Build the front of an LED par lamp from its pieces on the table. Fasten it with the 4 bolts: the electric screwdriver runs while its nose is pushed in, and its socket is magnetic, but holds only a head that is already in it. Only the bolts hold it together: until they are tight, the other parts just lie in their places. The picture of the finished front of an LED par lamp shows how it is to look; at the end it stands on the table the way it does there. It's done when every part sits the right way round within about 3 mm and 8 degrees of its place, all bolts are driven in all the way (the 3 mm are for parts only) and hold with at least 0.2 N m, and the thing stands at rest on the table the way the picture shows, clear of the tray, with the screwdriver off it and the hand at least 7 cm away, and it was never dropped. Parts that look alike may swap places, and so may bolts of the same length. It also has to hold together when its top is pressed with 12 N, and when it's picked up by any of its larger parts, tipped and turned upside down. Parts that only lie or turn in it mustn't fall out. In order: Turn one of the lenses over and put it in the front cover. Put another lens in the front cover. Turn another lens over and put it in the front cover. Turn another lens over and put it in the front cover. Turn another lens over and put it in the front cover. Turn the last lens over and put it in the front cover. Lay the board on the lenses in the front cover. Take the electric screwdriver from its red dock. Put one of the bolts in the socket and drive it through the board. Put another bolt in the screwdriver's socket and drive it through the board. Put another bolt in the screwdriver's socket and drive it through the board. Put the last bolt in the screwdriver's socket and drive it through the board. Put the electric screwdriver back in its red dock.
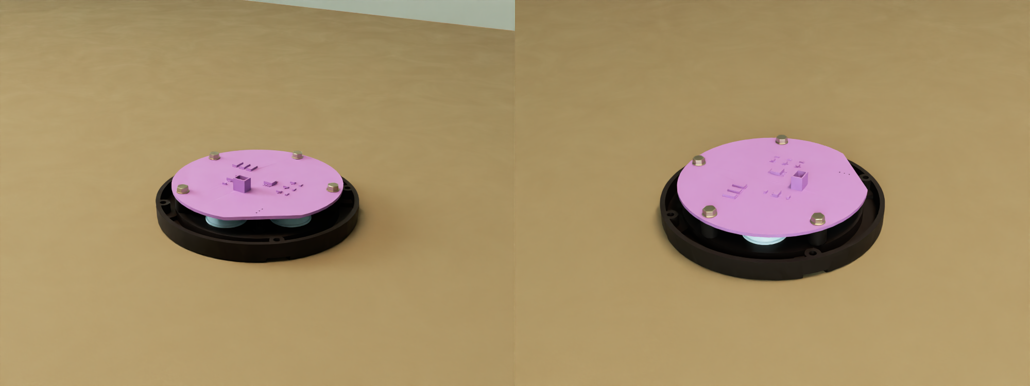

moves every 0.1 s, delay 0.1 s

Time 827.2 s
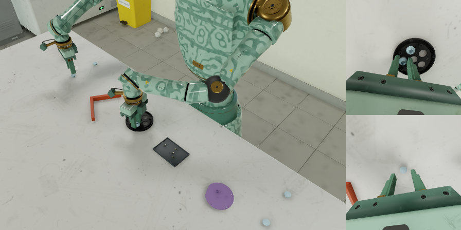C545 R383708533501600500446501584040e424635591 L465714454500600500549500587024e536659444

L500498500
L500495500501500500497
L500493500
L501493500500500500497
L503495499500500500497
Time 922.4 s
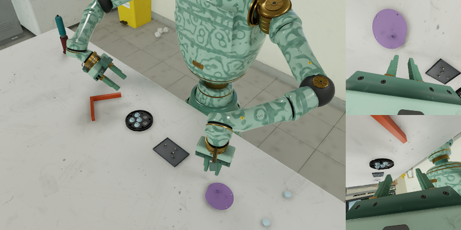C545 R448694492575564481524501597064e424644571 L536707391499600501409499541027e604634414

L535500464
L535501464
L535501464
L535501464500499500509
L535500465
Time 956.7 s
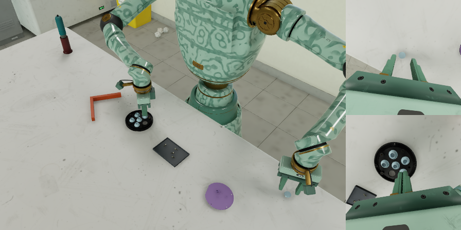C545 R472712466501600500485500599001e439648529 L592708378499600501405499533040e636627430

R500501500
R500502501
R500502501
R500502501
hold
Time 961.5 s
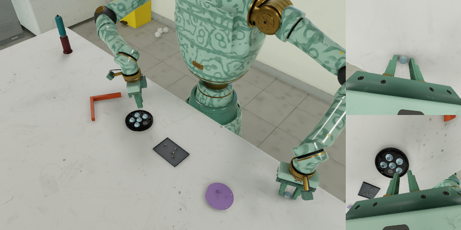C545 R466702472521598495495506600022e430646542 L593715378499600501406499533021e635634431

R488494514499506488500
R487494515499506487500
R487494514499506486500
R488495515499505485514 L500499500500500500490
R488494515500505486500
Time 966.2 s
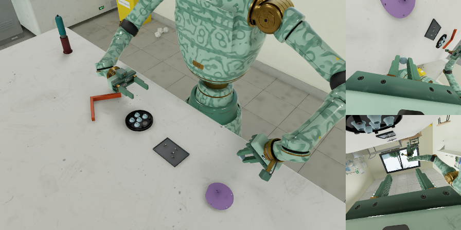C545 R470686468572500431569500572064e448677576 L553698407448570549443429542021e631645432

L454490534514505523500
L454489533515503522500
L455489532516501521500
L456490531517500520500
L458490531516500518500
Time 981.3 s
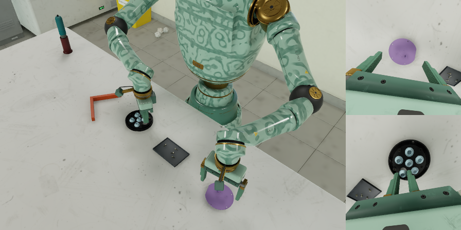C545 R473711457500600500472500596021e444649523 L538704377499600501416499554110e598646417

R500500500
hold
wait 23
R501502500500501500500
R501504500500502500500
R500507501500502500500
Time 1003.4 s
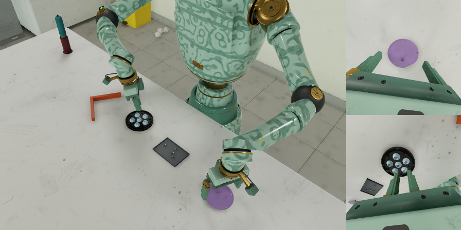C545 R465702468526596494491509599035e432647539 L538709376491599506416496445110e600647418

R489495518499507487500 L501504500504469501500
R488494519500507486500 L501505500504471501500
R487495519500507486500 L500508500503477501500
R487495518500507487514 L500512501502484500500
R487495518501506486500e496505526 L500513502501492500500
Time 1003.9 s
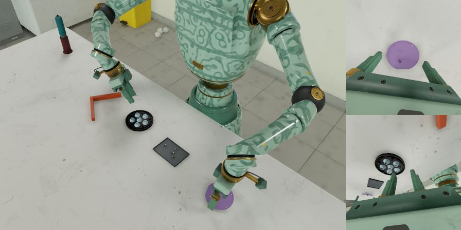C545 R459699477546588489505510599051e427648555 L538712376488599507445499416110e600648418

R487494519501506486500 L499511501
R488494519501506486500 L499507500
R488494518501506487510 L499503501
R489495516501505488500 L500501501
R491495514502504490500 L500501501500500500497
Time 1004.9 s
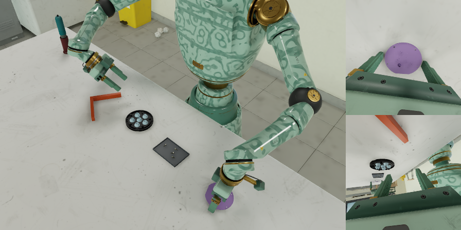C545 R448694492574565481524501597064e425649572 L538716376488599508447500415100e599650419

L500500500500500500497
R501500500500500500500 L500500500499500500500
L500500500499500500497
hold
L500501500500500500497
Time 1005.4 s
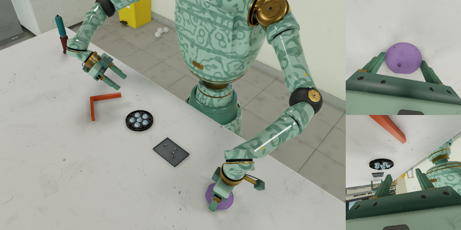C545 R448694493575564481524500597064e425649572 L538716376488599507447500415094e600650419

hold
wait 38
R498498503 L500499500
R496496507500499502500 L500497500
R491492513499498504500 L500492500
R485487521499498505500 L500487500
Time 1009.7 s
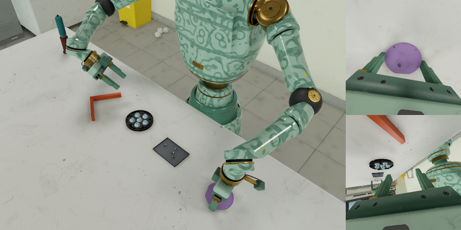C545 R447693494574565482523501597064e425647575 L538715376488599507447500415093e600649418

R480482529498497507500 L499483501
R476479535498496509500 L498481502500501500500
R473478538498495510500 L493482507500504500500
R471477539499495510500 L487485512499507500500
R471477540499495510500 L478489519498511500500
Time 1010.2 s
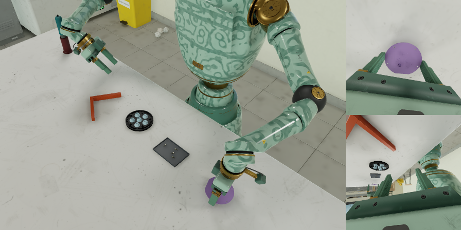C545 R435683511564575484516507598064e423636590 L536707378488599507444499417093e601646417

R471477540499495510500 L471493526498514500500
R471477540499494510500 L466496530497517499500
R470477539499494510500 L463497532497518499500
R469479540500494510500 L461498534498519499500
R468480540500494510500 L461498533498519499500
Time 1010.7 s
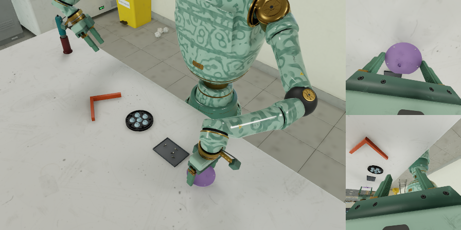C545 R419671532549586487505512599064e426624605 L519704393491599505423496437093e590649417

R468480539500494510500 L461498533498519500500
R468481539500494510500 L462498533498519500500
R467482540500494510500 L462498534498519499500
R466484540500494511500 L461498534497519499500
R465485539501493511500 L460498534498519499500e460506511
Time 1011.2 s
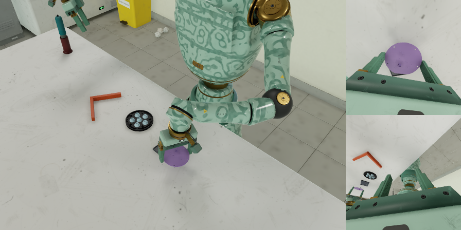C545 R402661553534594491493512599064e431618614 L499703411494600504405496468093e572652419

R464486539501493511500 L461498533498519499500
R462490538501493511500 L461498533498519499500
R461495536502493511500 L462498534498519499500
R459502533502493511500 L462497534498519499500
R457509530502494511500 L462498533499519499500
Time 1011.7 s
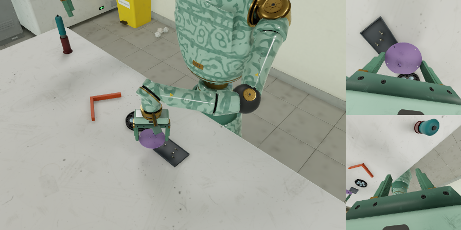C545 R382656573516599496478508597064e432616616 L478702430497600502400497503093e549652427

R459513526502494510500 L465500530499517499500
R465513520502495509500 L470503526499515499500
R474511514502496507500 L477506520499511500500
R483508509501498505500 L485508514499507500500
R491504504501499503500 L492508507500504500500
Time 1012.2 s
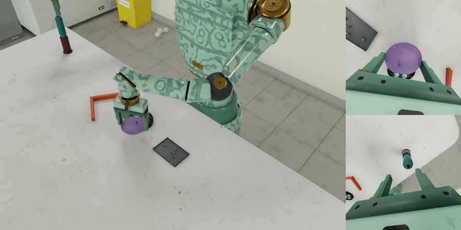C545 R364662584502600499469501595064e430618612 L462704443500600501405500530093e534651439

R497502501 L497506503500502501500
L500504501
L501502500
hold
hold
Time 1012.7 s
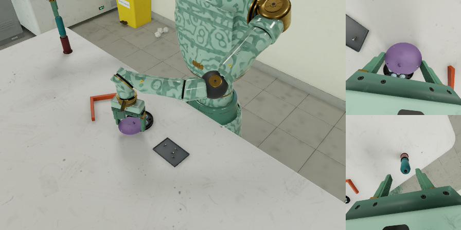C545 R363663585500600500468500595064e430619612 L461707445499600500405499532093e533652440

R500499500
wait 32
L501499501
L503500505
L505501510
L507501518500501499500
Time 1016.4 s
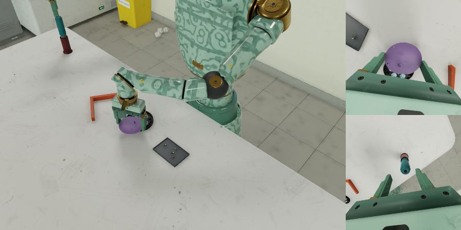C545 R363663585500600500468500595064e430619612 L462707447499600500405499532093e534652440

L509502525
L510503528499501500500
L510505526499501500500
L507506519500501500500
L505507513
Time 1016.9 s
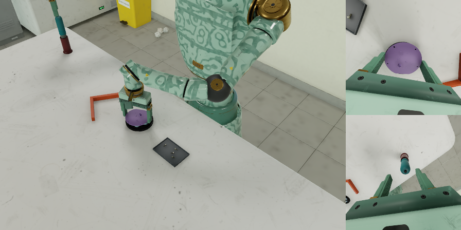C545 R363663585500600500468500595064e430619612 L466709459500600499406500534093e536656441

L502508507
L501508502
L500506500
L500503500
hold
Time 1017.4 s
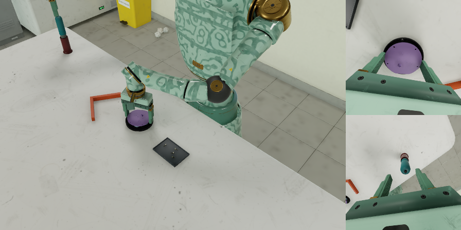C545 R363663585500600500468500595064e430619612 L467712461500600499406500534093e536658442

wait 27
L501499500501500499500
L501498501503500499500
hold
L500500501
L500501501
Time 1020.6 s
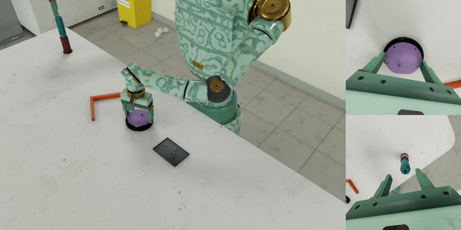C545 R363663585500600500468500595064e430619612 L467712461501600502406500534093e536658442

L500501500
L501501500
L500501500
L500501500
L500501500
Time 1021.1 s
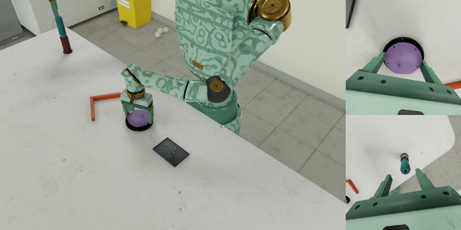C545 R363663585500600500468500595064e430619612 L467713461501600502406500534093e536658442

L501501500
hold
hold
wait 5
L500500500500499500511
hold
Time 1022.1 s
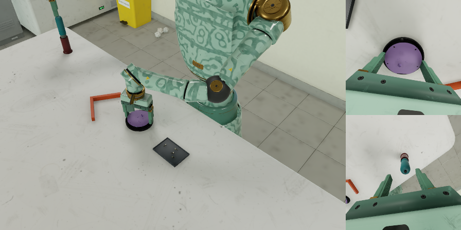C545 R363663585500600500468500595064e430619612 L467713461501600502406500534093e536658442

hold
hold
hold
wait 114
R501502501 L501498500
R500505502500500500491 L501495500
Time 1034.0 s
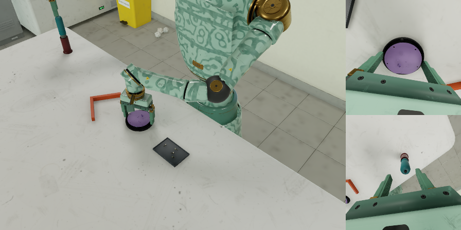C545 R363663585500600500468500595063e430619612 L467713461501600502406500534104e536658442

R500512504 L500491500
R501521504500500500493 L500486500
R501530504 L501483499501502500500
R500535502 L502481496500504500486e501494495
R500533501 L506484490500508500500
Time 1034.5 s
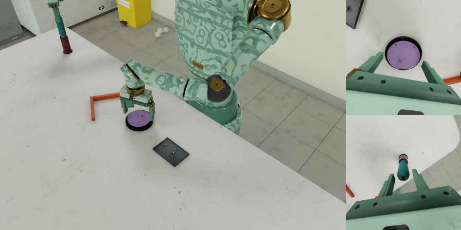C545 R362676587501600500468500595048e431621613 L467706460501600502407500536099e536655440

R500527500 L510489483500513500471
R501517500 L515495473500520500500
R501509500 L518500466500526500480
R501503501 L521503462500530500500
R501501500499500500460 L522505460500531500480
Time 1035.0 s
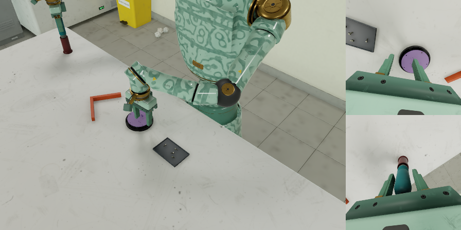C545 R362685587500600500468500595048e431622613 L475704445500600502428499569050e545655432

R500499500499500500460 L523506459499532500500
R500499501500500500490 L522506458499532501486
R500499501500500501490 L520505463500528501500e521505493
R500499501501500501490 L517504469499524500495
L513503477499518500500
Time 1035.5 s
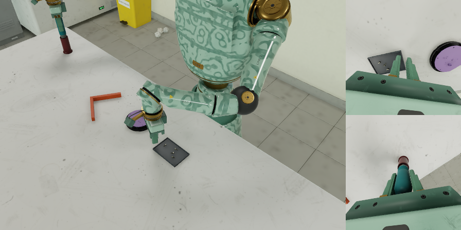C545 R363685587500600499468501595033e431622613 L486707425500600501473499596011e557657427

R500499501500500500500 L508501485499512500500
L504500493500506500500
L502499498500502500500
hold
hold
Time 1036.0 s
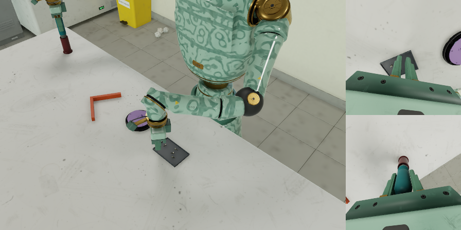C545 R363685587500600499468501595033e431622613 L488707421500600501485499599011e559657426

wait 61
R500498501 L502500500500501500500
R500495501 L505501500500503500500
R500489501 L509503500500506500500
R500480500 L514505501500509500500
R501470499 L517507500500510500500
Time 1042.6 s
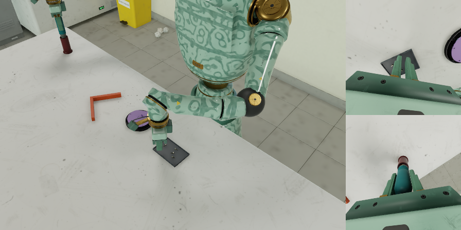C545 R362681587500600499468501595033e431621613 L491708421500600501493499600011e563658425

R501461499 L518507500500511500500
R502455499 L517506500500510500500
R502453498 L512504500500508500500
R505456494500499500500 L508503500500505500500
R510464486500498500500
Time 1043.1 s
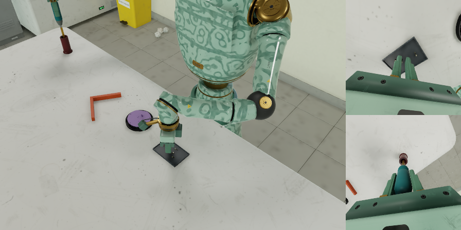C545 R363661586500600499468501595033e430618613 L498711420500600501508499600011e570660425

R518475478500497500500
R525486470500496500500
R530494464500496499500
R533500460500495499500
R534502459499495499500
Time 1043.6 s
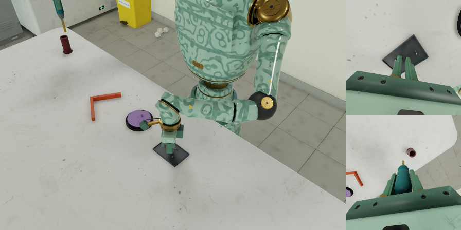C545 R374652572500600500462500593033e431616614 L498712421500600501509499600011e570660425

R535502459499495499500
R535502459499495499500
R534503458500495499500
R534503458500495499500
R534502459499495499500
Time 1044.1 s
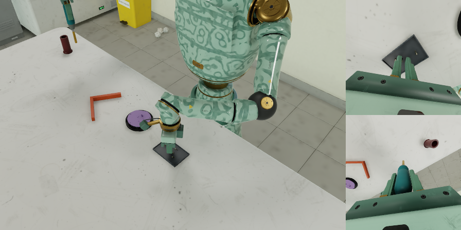C545 R393654548500600500453500588033e428619609 L498712420500600501509499600011e570660425

R534502459499495500500
R534502459500495500500
R534502459500495499500
R534501459499495499500
R534501460499495500500
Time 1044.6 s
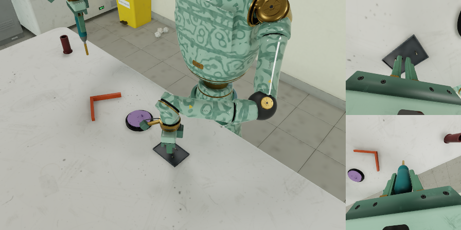C545 R409656528500600500446500584033e422622594 L498712420500600501509499600011e570660425

R534501461500495500500
R534502460500495500500
R533501460499495500500
R533501459499495499500
R534501459500495499500e500504453
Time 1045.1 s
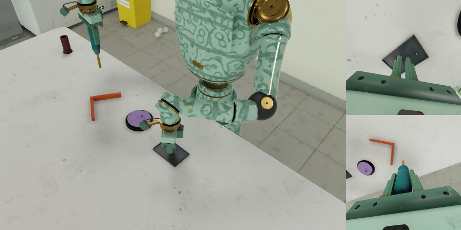C545 R428657504500600500438500579033e419622573 L498712420500600501509499600011e570660425

R534502459500495500500
R534502459499495500500
R533502460499495500500
R532501461499495500500e512503454
R531501463499495500500
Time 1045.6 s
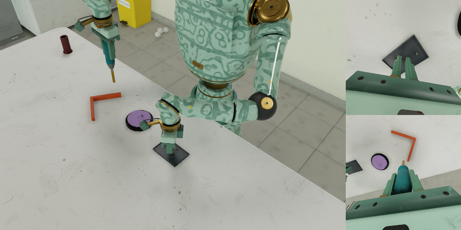C545 R444659484500600501432500573033e422623547 L498712420500600501509499600011e570660424

R527501468499496500500
R521500476499497500500
R515499485
R508499492500499500500
R503499497
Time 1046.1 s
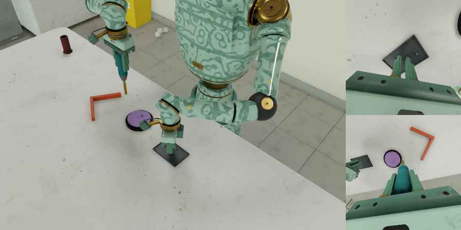C545 R455660471500600500428500569033e427623534 L499712420500600501509499600011e570660424

hold
hold
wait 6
R500498500
hold
hold
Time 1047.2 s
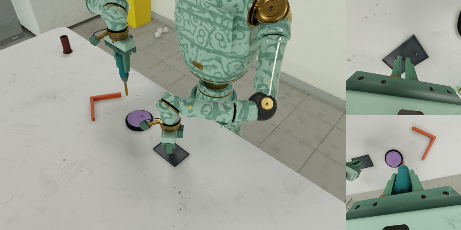C545 R456660470500600501428500569033e428623534 L498712420500600501509499600011e570660424

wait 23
L501501501500499500500
L501503501500497500500
L501505501500496500500
L500506501500496500500
L500506500
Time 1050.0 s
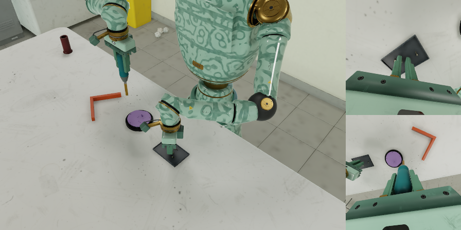C545 R456660470500600501428500569033e428623534 L499714421500600501503499600011e570661425

L500506500
L501504501
L501503501
hold
L500501500
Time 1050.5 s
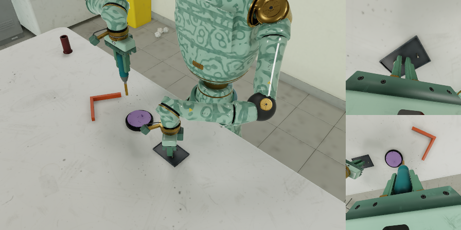C545 R456660470500600501428500569033e428623534 L499716421500600501503499600011e570662426

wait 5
L500501500500500500497
hold
L500501501500500500497
hold
hold
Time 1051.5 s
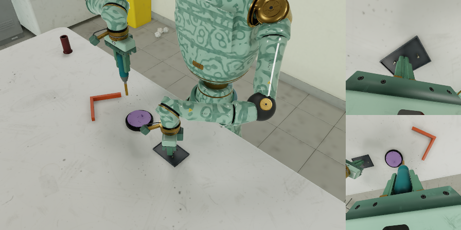C545 R456660470500600501428500569033e428623534 L499716420500600501503499600002e570662426

hold
hold
L500501501500500500507
hold
hold
hold
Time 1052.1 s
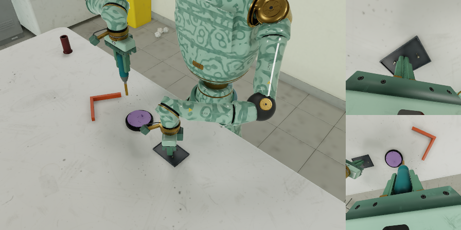C545 R456660470500600501428500569033e428623534 L499716420500600501503499600002e570662426

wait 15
R502499499
R505499497e503504496 L501499501
R511499492 L501496501
R518498487 L500492500
R526498481499500500500 L500488500
R533498475 L501486501501499501500
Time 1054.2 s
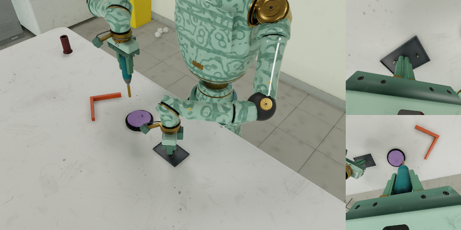C545 R461660466500600501428500569033e432623527 L499714421500600501503499600002e570661425

R538498472e527499467 L501485502502495502500
R540498470 L500487503505490503500
R540498471 L500490505508484505500
R539499471 L500493506511477507500
R536499473e534500473 L500494507513473508500e519507501
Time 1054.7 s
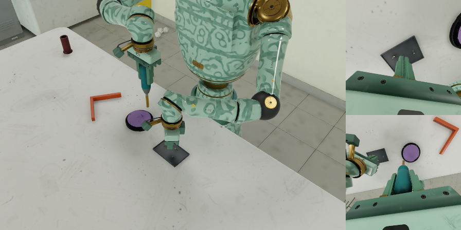C545 R483660449500600501428500569033e448621510 L499707422491599511480488597002e575659423

R531498478 L500496509516471508500
R524498484 L500497509518470507500
R516498489 L500496509519470506500
R509499495 L500496509521471504500
L500496509522471503500
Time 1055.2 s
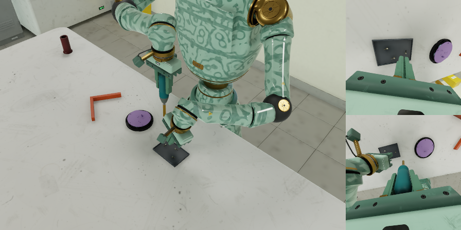C545 R494660441500600500428500569033e459621502 L498705426471591530440459569002e585662424

R500499500 L500495509523472502500
L500495508525474501500
L500495508526475499500
L501495507527476498500
L501495508528478497500e512508509
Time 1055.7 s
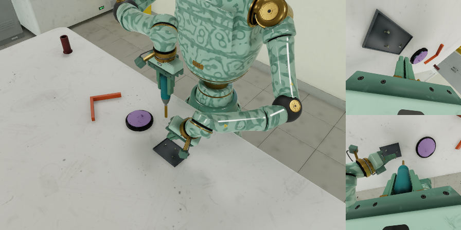C545 R494660440500600500428500569033e459621502 L498702430450571550419442502002e594665427

L501494508529480497500
L500494508530481496500
L501494508531482494500
L501494508532484494500
L501494508532486494500
